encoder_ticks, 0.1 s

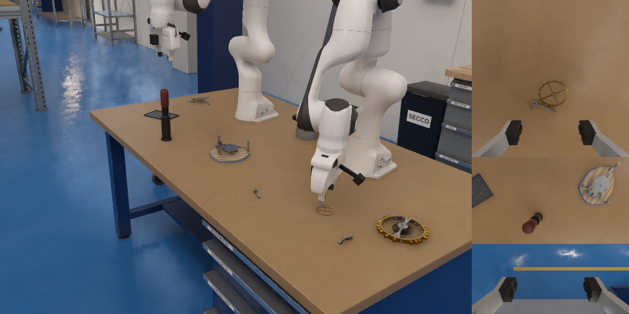R joints 10 -6 5 119 0 67 14, 567 -230 376, 0 0 -100, 0 100 0, 80. L joints -2 8 -19 161 15 12 -100, 391 513 69, 0 -1 -100, 90 44 0, 68. Camera 1313 1358 713, -52 -75 -40, -83 56 2
2156,1979,2100,3402,2054,2810,2206,80,2026,2139,1827,3883,2216,2181,912,68

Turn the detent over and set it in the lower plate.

2156,1979,2100,3401,2054,2811,2205,80,1983,2187,1888,3870,2291,2144,859,68
